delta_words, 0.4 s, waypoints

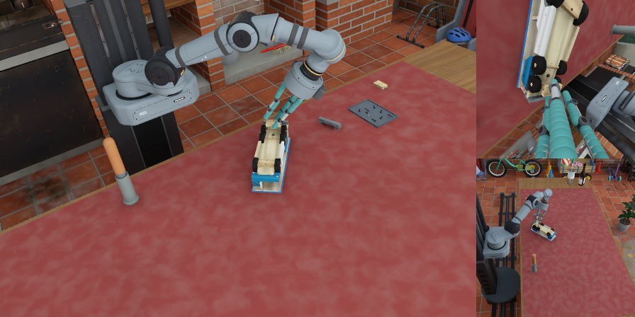R 13 791 1154, -57 81 12, -57 -29 -77, 31. Base. Camera 906, -8 63 77, 99 13 0

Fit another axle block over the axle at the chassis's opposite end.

R left 1 down 2 away 2 tipnear 1 close 9 B500500500
